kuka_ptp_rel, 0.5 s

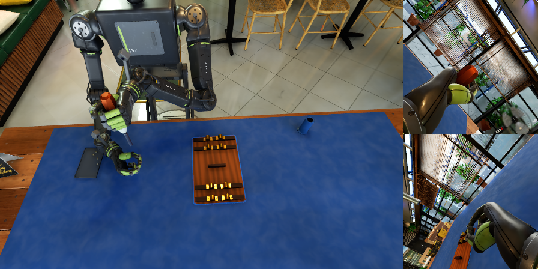R joints 15 12 -20 85 104 -30 7, 538 -6 123, 7 99 7, 100 -7 -1, 0, tips 18 39 106, 20 52 108, 6 45 64, -10 42 57, -22 42 52. L joints 47 6 -47 114 -26 -63 134, 553 -55 423, 63 -77 11, -75 -64 -15, 0, tips 35 -64 102, 20 -37 68, 5 -36 68, -9 -32 64, -22 -30 62. Torso joints 390. Base. Camera 860 225 824, -53 0 -85, 4 100 -2

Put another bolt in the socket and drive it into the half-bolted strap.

R: PTP_REL {A1 -0.02, A2 -0.09, A3 0.07, A4 -0.14, A5 0.09, A6 -0.09, A7 -0.22}
L: PTP_REL {A1 -6.43, A2 0.34, A3 -2.05, A4 -3.05, A5 -8.97, A6 4.25, A7 5.17}
L: SET_middle({middle_x 1.2, middle_y 0.1, middle_z 0.8})
